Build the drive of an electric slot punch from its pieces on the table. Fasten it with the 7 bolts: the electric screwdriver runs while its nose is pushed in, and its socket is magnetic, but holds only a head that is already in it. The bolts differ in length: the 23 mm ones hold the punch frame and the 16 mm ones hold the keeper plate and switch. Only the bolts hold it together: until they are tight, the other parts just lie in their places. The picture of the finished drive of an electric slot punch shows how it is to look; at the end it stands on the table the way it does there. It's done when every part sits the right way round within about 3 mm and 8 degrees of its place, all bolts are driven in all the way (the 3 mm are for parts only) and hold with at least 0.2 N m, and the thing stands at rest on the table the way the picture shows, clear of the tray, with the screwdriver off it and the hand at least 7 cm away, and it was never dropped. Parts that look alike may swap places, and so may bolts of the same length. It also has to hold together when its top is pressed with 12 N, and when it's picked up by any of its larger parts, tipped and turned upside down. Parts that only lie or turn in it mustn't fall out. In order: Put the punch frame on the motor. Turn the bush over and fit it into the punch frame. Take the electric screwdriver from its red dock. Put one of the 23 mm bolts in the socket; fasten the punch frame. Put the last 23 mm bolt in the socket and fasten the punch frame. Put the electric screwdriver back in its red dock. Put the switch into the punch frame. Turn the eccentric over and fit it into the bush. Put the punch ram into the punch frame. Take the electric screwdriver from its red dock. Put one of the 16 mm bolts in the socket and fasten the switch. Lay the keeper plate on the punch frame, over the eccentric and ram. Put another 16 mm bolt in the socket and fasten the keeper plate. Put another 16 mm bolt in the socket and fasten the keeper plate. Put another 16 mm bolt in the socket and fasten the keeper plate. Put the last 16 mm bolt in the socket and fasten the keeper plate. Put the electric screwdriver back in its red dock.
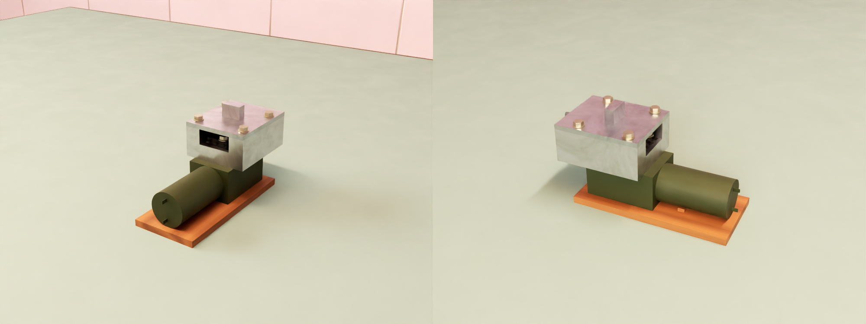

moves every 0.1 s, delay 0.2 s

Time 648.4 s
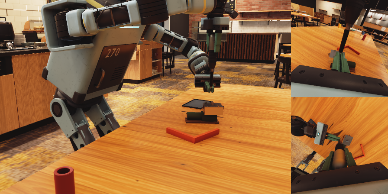C514 R566524540499600500535500406032e505485497 L566563539494518402400500506003e562529667

R500500500500519500500
R500500499500509500500
hold
R500501500499501500500
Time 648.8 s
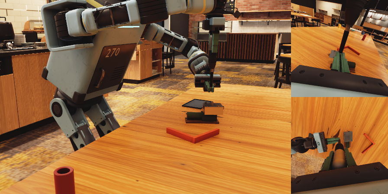C514 R566524540499600500505500400032e505484496 L566563539494518402400500506003e562529667

hold
R500500500
hold
hold
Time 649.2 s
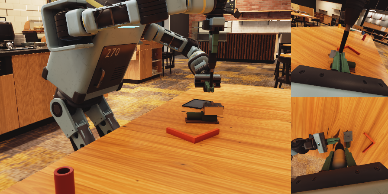C514 R566524540499600500504500400032e505484496 L566563539494518402400500506003e562529667

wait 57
L500500500500500500540
L500500500500500500540
L500500501500500500540
L500500501500500500540
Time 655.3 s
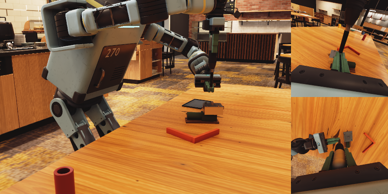C514 R566524540499600500504500400032e505484496 L566563539494518402400500506009e562529667

L500500500500500500540
L500500500500500500540
L500501500500500500532
hold
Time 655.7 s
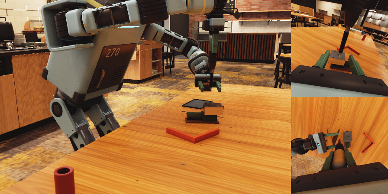C514 R566525540499600499504499400032e505484496 L566563539494518402400500506067e562529667

hold
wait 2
L499500500
L499502499502500500500
R500500499 L500509497507500500500
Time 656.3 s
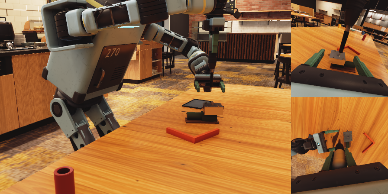C514 R566524540499600499504499400032e505484496 L566563539494518402400500506092e562529667

R501501498 L500517495513500499500
R503504494 L499526492519500499500
R505506490 L500530490522500499500
R507510484 L500524487514500499500
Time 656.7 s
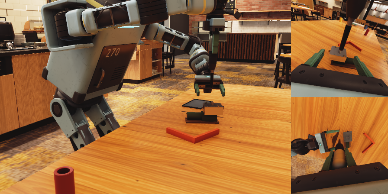C514 R567526539499600499504499400032e505485496 L566570537494535407400500506092e567522660

R507512482 L500516484
R505511485 L499512485502500500500
R503508489 L500507487
R502506494 L500504492
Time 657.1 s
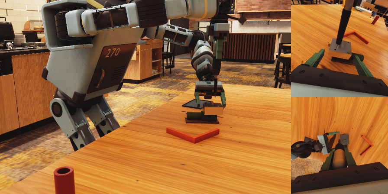C514 R570531532499600500504500400032e504488494 L566579531495547412400500506092e570519649

R501504498 L498502496500500500460
L500500499500499500460
L500500500499500500460
L500500500499500500460
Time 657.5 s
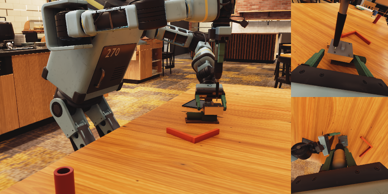C514 R570533530499600499504499400032e504489493 L565580528495548412400500506085e570520646

L500500500500500500490
L500500500500500500490
L500500500500500500490
hold
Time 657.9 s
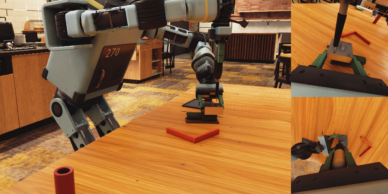C514 R570533530499600499504499400032e504489493 L565580528495547412400500506070e570520647

hold
hold
hold
hold
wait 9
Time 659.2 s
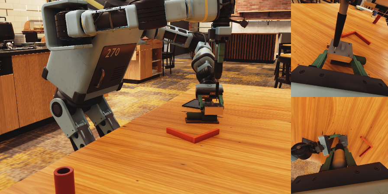C514 R570533530499600499504499400032e504489493 L565580528495547412400500506070e570520647

hold
hold
hold
hold
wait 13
